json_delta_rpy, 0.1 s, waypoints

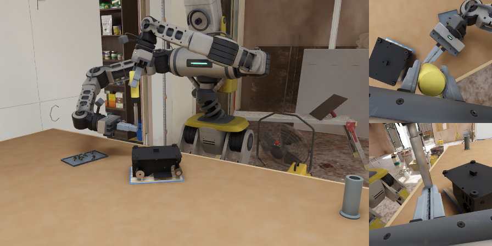R 384 -127 126, -37 92 -13, 93 37 0, 3. L 386 -123 292, 26 -22 -94, -65 -76 0, 34. Base. Camera 1280 602 418, -84 -48 -23, -50 87 0

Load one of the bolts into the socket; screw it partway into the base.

{"right": {"position": {"x": 0.1, "y": 0.3, "z": 0.7}, "rotation": {"roll": -0.3, "pitch": -0.8, "yaw": 0.0}, "grip": 0.00}, "left": {"position": {"x": 0.1, "y": -0.1, "z": -1.4}, "rotation": {"roll": -0.6, "pitch": 0.0, "yaw": -0.2}, "grip": 0.22}, "base": {"forward": -0.1, "left": 0.0, "turn_left": 0.0}}
